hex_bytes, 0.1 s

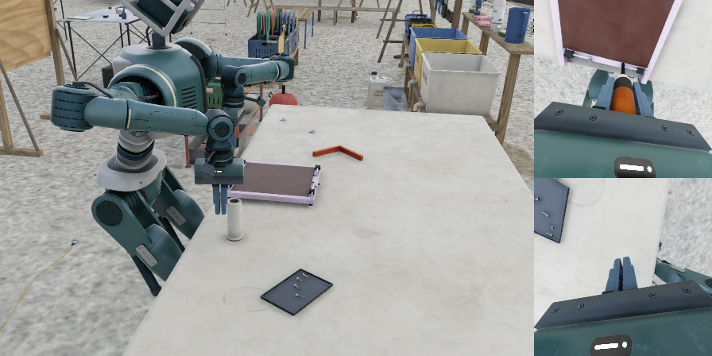R -106 586 1133, 0 100 0, -100 0 -1, 3. L -99 584 1577, -1 100 0, -17 0 -99, 30. Base. Camera 738, 0 41 91, 100 -1 0

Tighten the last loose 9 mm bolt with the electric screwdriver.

800800800800800800F19800800808800800800FFF800800800
